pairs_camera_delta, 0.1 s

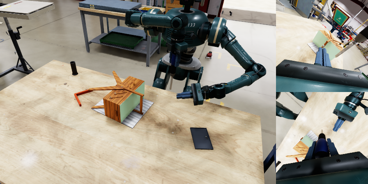R 189 -154 1004, -1 79 62, 50 54 -68, 35. L 221 22 1043, -98 12 18, 0 -85 52, 2. Base. Camera 860, 1 -79 -61

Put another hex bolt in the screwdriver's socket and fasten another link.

R: position x=+0 y=-1 z=+0 grip=-34 | L: position x=+1 y=-2 z=+20 rotation rx=-5.6 ry=+3.4 rz=+6.0 grip=-2 | base forward=+0 left=+0 turn_left=+0.0
